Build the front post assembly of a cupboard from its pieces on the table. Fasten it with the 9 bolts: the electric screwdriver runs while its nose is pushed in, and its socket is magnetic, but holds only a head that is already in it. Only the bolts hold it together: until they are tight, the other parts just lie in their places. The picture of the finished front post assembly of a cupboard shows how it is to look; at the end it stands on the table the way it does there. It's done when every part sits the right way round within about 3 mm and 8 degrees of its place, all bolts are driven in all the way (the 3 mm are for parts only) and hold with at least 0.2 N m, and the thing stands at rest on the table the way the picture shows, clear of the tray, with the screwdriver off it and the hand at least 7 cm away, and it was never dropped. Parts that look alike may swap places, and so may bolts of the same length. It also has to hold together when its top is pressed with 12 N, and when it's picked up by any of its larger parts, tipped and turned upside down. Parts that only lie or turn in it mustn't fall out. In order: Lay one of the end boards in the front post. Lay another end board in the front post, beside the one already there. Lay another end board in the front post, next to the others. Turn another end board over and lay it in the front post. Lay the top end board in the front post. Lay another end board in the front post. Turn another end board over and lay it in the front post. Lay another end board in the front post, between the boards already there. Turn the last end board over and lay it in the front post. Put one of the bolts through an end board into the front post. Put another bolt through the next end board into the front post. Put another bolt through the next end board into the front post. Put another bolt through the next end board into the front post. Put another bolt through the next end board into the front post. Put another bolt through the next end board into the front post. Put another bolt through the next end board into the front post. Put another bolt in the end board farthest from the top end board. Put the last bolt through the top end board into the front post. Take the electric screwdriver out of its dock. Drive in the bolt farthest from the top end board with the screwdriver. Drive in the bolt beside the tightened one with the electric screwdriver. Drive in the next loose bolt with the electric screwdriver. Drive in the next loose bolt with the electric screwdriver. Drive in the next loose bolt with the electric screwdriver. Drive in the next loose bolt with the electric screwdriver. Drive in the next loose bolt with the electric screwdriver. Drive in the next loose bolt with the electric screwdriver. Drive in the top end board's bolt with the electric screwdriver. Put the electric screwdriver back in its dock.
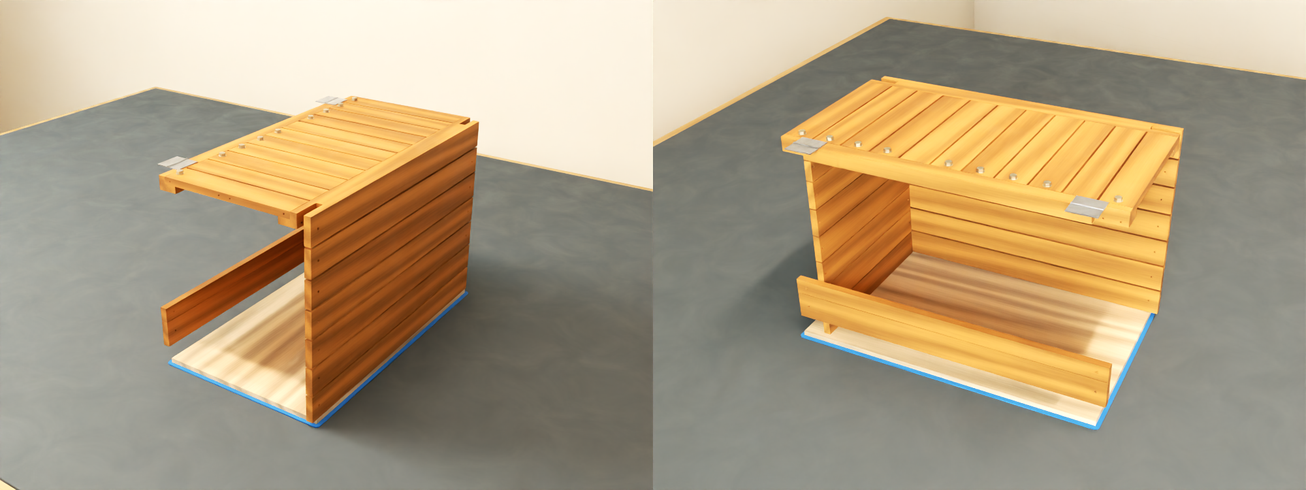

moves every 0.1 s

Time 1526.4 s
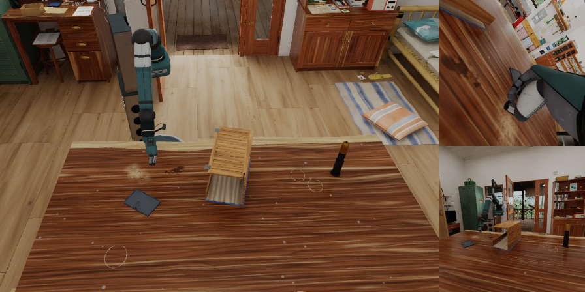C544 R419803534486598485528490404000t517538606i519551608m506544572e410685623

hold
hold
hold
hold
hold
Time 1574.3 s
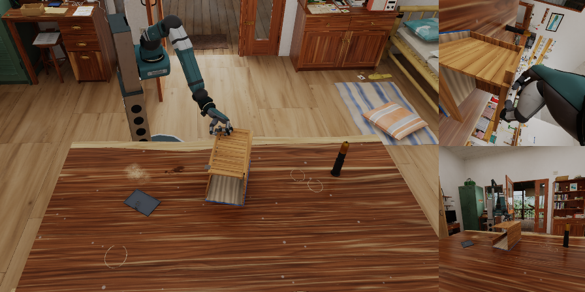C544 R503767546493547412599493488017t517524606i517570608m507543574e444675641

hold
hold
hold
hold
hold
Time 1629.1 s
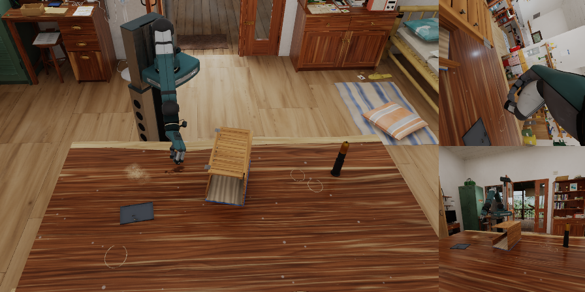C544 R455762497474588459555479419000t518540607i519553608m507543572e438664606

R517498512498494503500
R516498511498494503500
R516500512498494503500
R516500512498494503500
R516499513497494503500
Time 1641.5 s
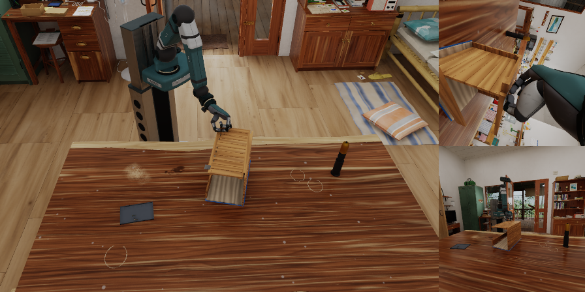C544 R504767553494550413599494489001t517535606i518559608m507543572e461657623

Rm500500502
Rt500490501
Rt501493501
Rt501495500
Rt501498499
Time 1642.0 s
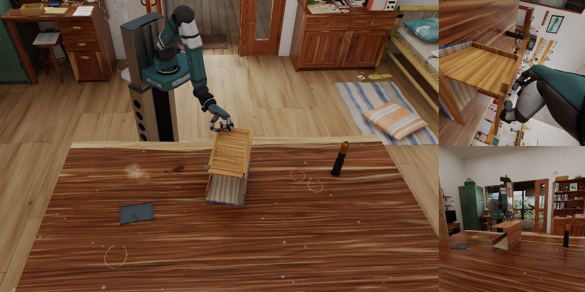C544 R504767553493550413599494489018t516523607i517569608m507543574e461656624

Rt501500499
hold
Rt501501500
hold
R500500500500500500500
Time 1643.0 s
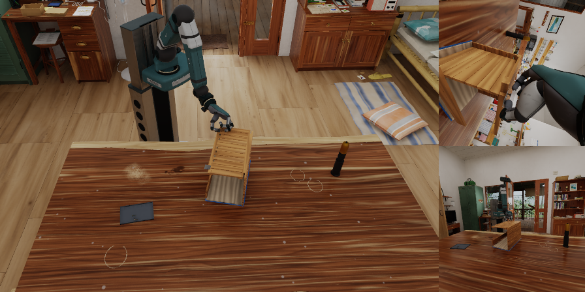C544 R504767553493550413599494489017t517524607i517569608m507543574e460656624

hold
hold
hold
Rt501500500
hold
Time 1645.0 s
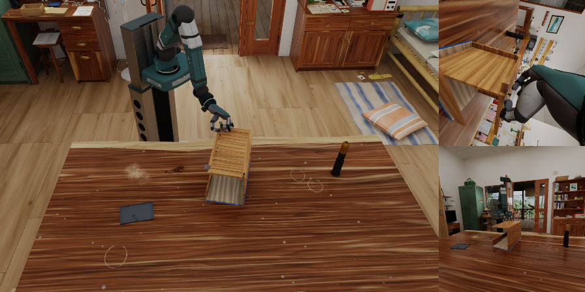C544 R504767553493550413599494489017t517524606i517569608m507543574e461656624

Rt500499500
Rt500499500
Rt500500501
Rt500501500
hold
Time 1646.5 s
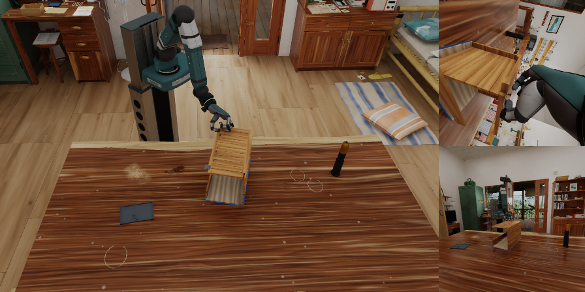C544 R504767553493550413599494489017t517524606i517569608m507543574e461656624

Rt501500501
hold
hold
R500501500
hold
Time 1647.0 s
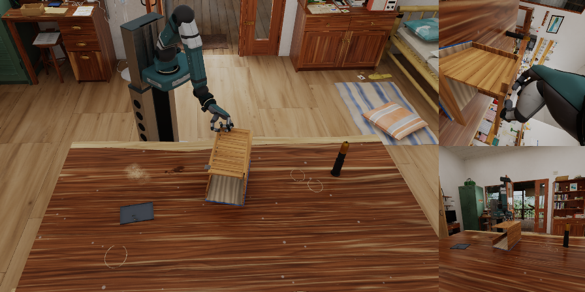C544 R504767553493550413599494489016t517525606i517569608m507543574e461656624

hold
Rt501499501
hold
hold
Rt501498500
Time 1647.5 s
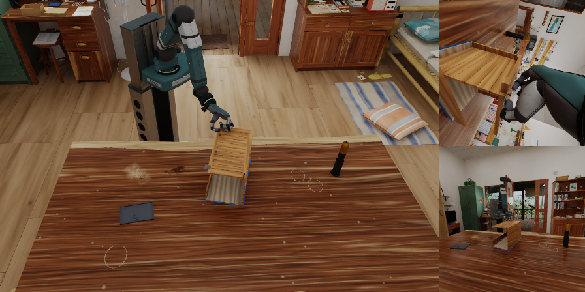C544 R504767553493550413599494489016t517525607i517569608m507543574e460656624

hold
hold
hold
hold
Rt501499501
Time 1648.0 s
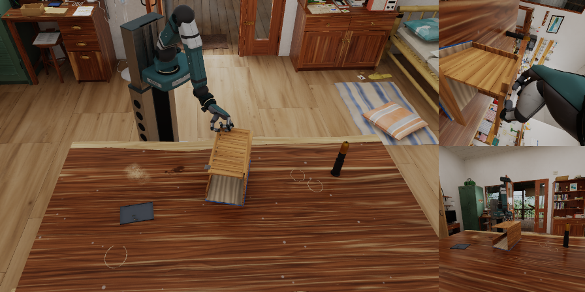C544 R504767553493550413599494489017t517524606i517569608m507543574e461656624

hold
hold
hold
hold
hold
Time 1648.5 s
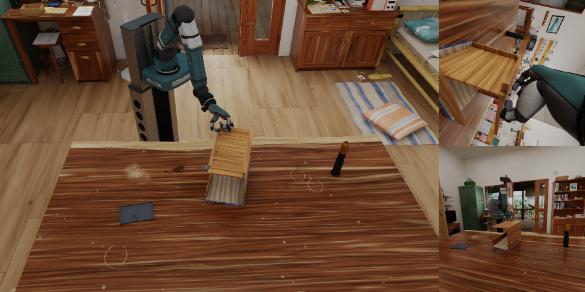C544 R504767553493550413599494489017t517524606i517569608m507543574e461656624

hold
hold
hold
hold
hold
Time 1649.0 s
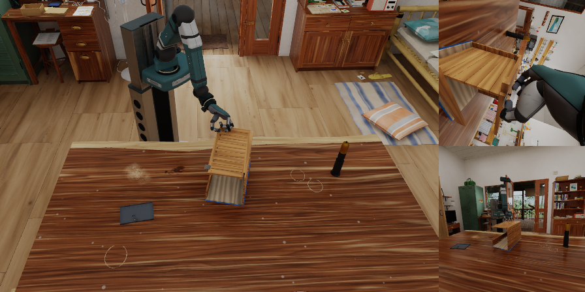C544 R504767553493550413599494489017t517524606i517569608m507543574e461656624

Rt502499501
hold
hold
Rt502498501
hold
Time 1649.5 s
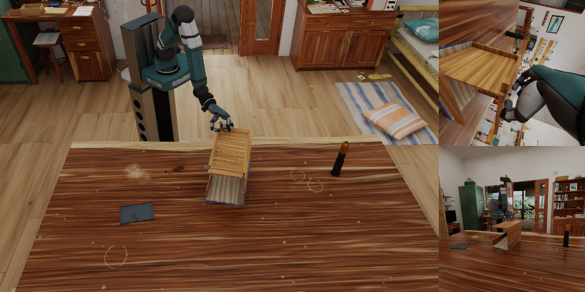C544 R504767553493550413599494489017t517524606i517569608m507543574e460656624

hold
hold
hold
hold
hold
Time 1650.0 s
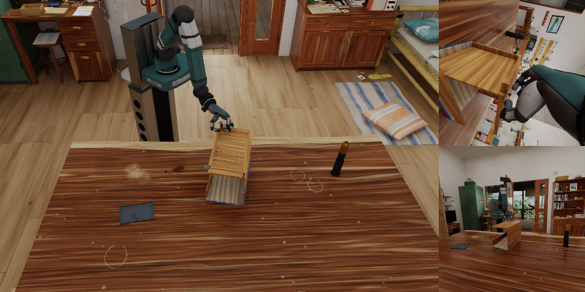C544 R504767553493550413599494489017t517524606i517569608m507543574e460656624

hold
hold
hold
hold
hold
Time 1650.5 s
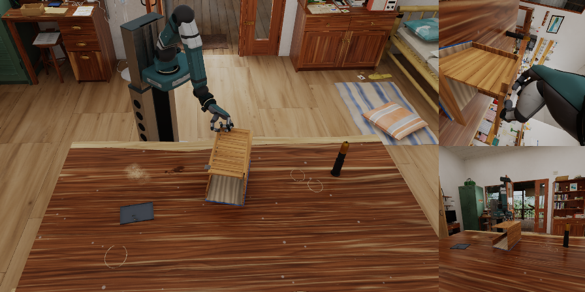C544 R504767553493550413599494489017t517524606i517569608m507543574e460656624

hold
hold
hold
hold
hold
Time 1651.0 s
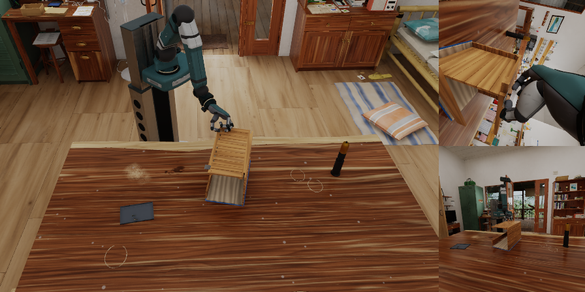C544 R504767553493550413599494489017t517524606i517569608m507543574e460656624

hold
hold
hold
hold
hold
Rt501498500
hold
hold
hold
hold
Rt502499501
hold
hold
hold
hold
hold
hold
Rt502499500
hold
Rt502500500
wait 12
Rt502500500
hold
hold
hold
hold
Rt502501500
hold
hold
hold
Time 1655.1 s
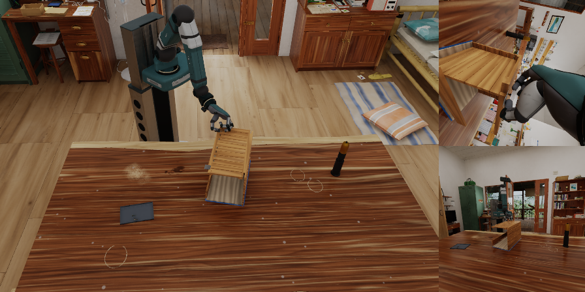C544 R504767553493550413599494489016t517525606i517569608m507543574e461656624

Rt501500500
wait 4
Rt502499500
hold
hold
hold
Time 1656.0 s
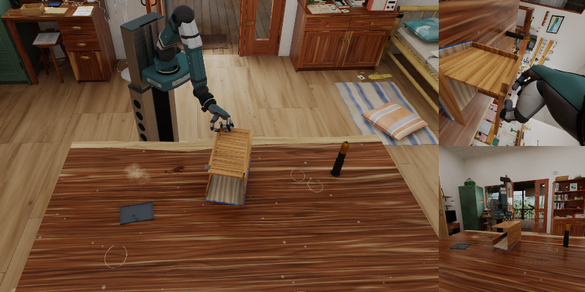C544 R504767553493550413599494489017t517525606i517569608m507543574e461656624

Rt501500501
hold
hold
hold
hold
hold
hold
hold
Rt502499501
hold
hold
hold
Rt501498501
hold
hold
hold
hold
hold
hold
hold
hold
hold
hold
hold
hold
hold
Rt501498500
hold
hold
hold
Rt501499500
hold
Rt501500500
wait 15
Rt502500500
R500497499
R500491499
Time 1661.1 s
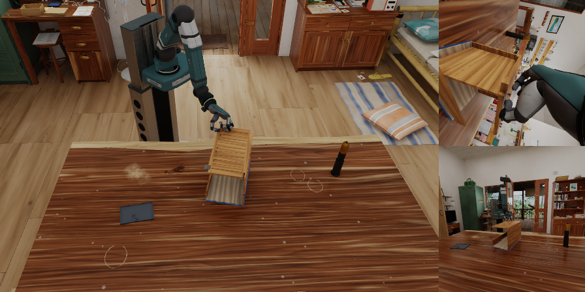C544 R504767553493550414599494489018t518524605i517569608m507543574e460656624

R499486497501501499500t500501501
R497485493502503498500t499501501
R494488487503504497500i500498499
R491493480505507496500t499503499i500495498m500500499
R488495474507509495500t500507498i501492497m500500497
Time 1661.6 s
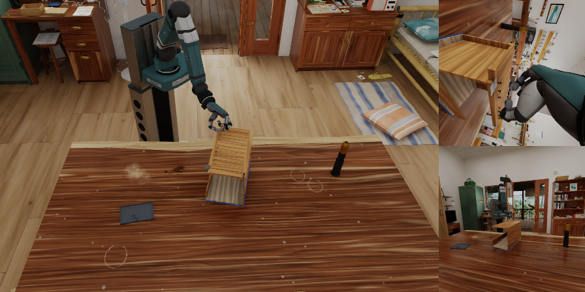C544 R500761546489555418598490480014t517526606i518566607m507543573e456653626

R485498469509511493500t501511497i502489496
R482499466509512492500t501509497m500500497
R480498465509513492500t500497502i499505503m500500502
R478497465509513492500t499495503i498507504
R476497465508513491500i499506503
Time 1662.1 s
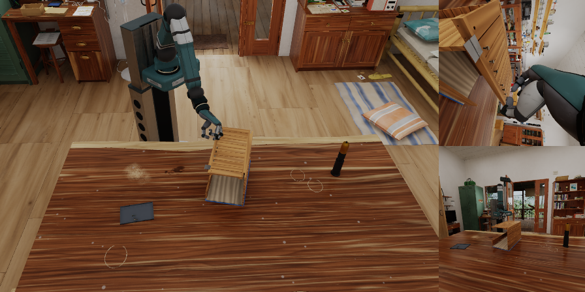C544 R490761529481570431588481456009t517530606i518564608m507543573e451654622

R475497465508513491500t500499501i500501501m499501502
R474497466508513491500
R473497468508513491500t500501499i500498499m500500501
R472498469507513491500t501505498i501495498m500500498
R472498468506513491500t501509496i502491496m500500497
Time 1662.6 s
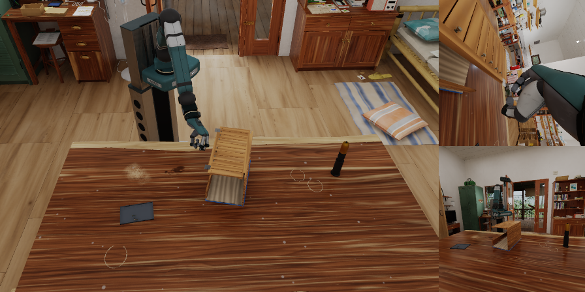C544 R476760512479582447570475433005t518532605i518561607m506544573e446657615

R471499468506514491500t501513494i502488494m500500497
R469499469506514491500t501511495i502490495m500500497
R467500469506514491500t501508498i501494498m500500497
R465500471506514491500t500503500i500498501m500500497
R462502473505514491500t499493504i498506505m500500505
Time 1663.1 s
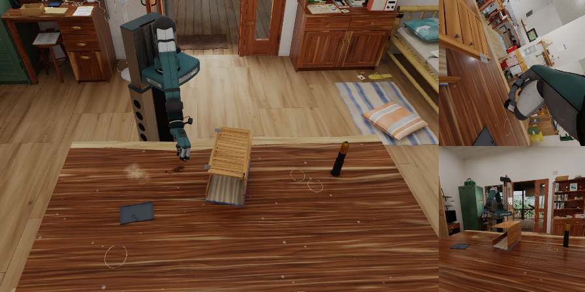C544 R459760497483591462546473415000t518542603i520553604m506544568e440663608

R462504475504514491500t499493503
R463508476504514491500
R463515476504514491500t500498501i500501500
R463523475504514491500
R464529477504513491500
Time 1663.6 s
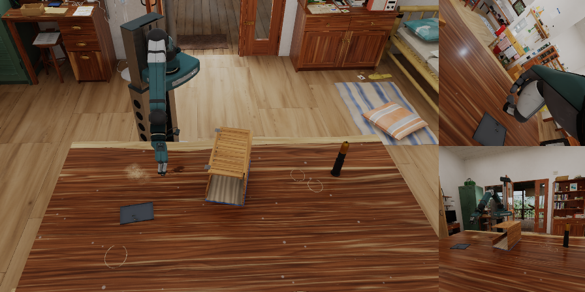C544 R439769484491596474517475405001t518535606i519559607m506544574e433672598

R466533482503512492500
R468535486502511493500
R469536487502510494500
R469538487502510494500
R469539487501511493500
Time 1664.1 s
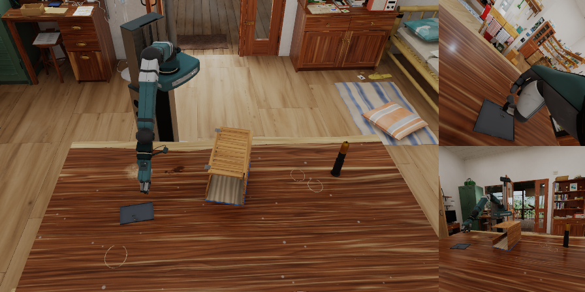C544 R423788477499598480494480402001t518535606i519559607m506544574e426689589

R469539487501511493500
R468540487502510494500
R470538488501510494500
R472533490501509495500
R477526492500508496500
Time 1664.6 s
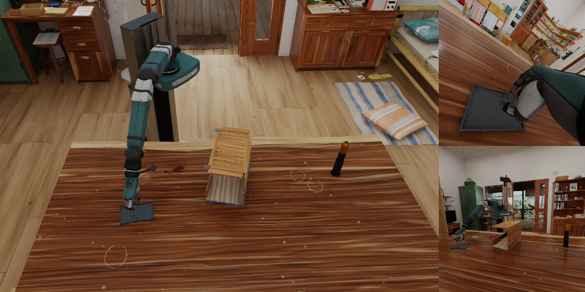C544 R408808471507598482475484405001t518535606i519559607m506544574e418712583

R481519494500506497500
R488512497500504498500
R494505499
hold
hold
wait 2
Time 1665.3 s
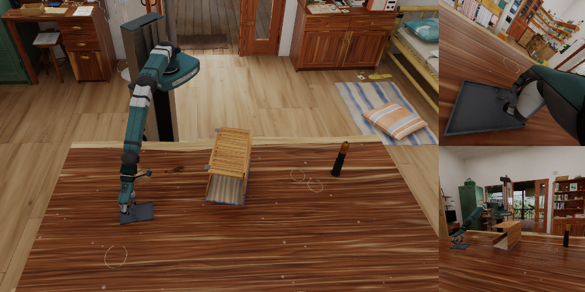C544 R403812470509598482470485406001t518535606i519559607m506544574e416720583

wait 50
R502502499
R507507497500499500500
R510510497
R507509497500499500500
R504508499
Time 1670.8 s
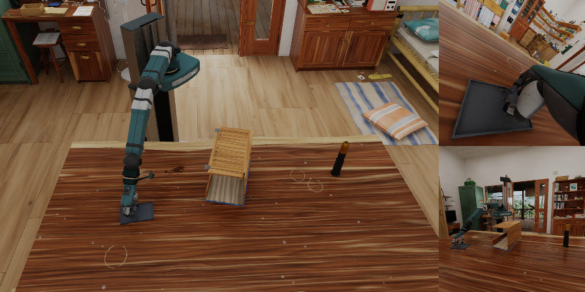C544 R406815469509598482471485405001t518535606i519559607m506544574e417725583

R502508499
R501508500
R500508500
R500507500
hold
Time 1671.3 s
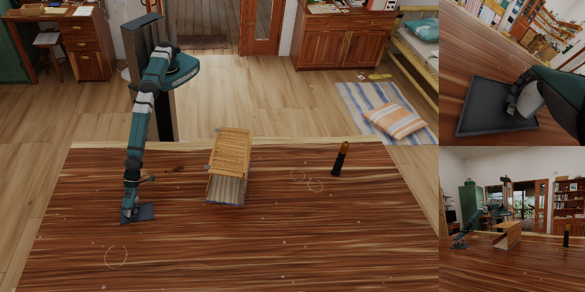C544 R407820469509598482471486405001t518535606i519559607m506544574e417730583

R500500500
hold
hold
hold
R500500500
hold
hold
hold
hold
Rt500501500
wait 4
Rt500499500
hold
hold
hold
Rt500504500i500496500
hold
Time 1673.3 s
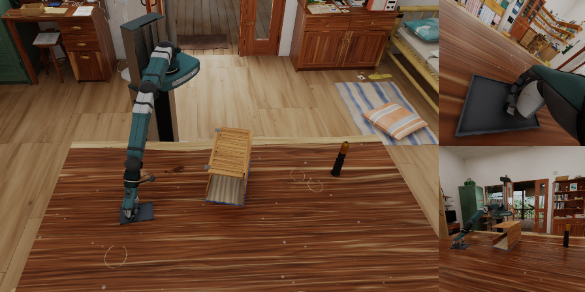C544 R407820469509598482471485405000t518536606i519558607m506544574e417730583

Ri500496500
Rt500503500i501495500
hold
Rt500503500
Rt500500499i500499499
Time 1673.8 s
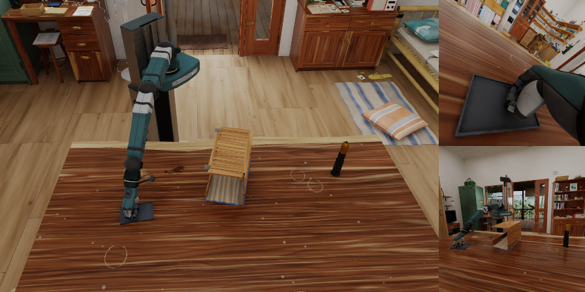C544 R407820469509598482471485405000t518540607i519553608m506544574e417730583

Rt500501498i500498498m500500498
Rm500500497
Rt500502499i500497499m500500497
Rm500500497
Rm500500497
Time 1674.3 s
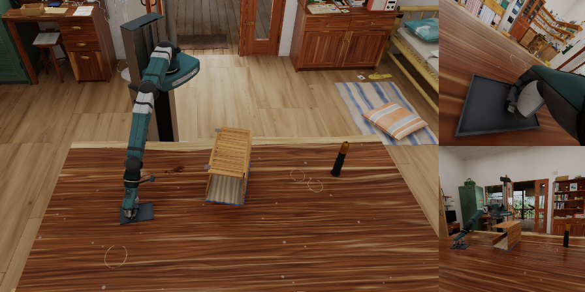C544 R407820469509598482471485405000t518539606i519552608m506544570e417730583

hold
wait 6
Ri500498499
R500499500i500499499
R500498500t500502500
R500496500m500500501
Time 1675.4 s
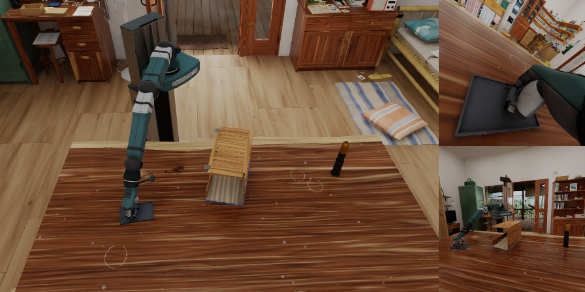C544 R407819469509598482471485405000t518539606i519552608m506544569e417730583

R500494499
R500494500t500501499m500500502
R500494501
R500496501
Rm500500501
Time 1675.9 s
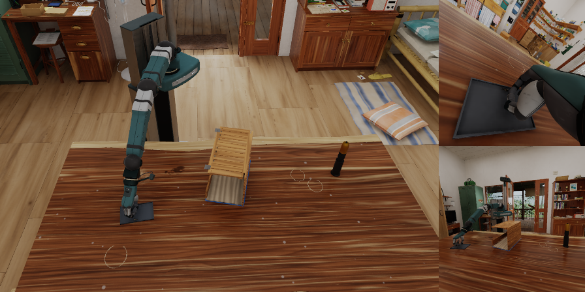C544 R406817469509598482471485405000t518539606i519552608m506544571e417726583

hold
Rm500500501
hold
hold
hold
hold
Rm500500501
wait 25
R500498500
R500493500
R501488500500499501500
R503487501
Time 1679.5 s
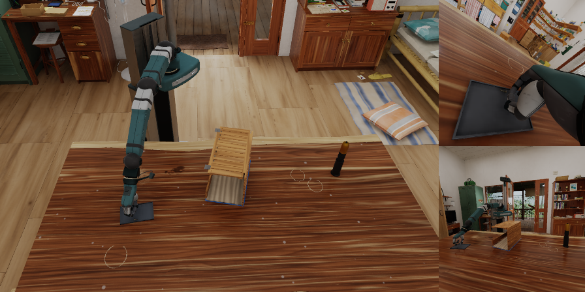C544 R407814469509598482472485405000t518539606i519552608m507543572e417724582

R504488501500499501500
R506490502500498501500
R508490503500497501500
R509489504499497502500
R509488505499497502500
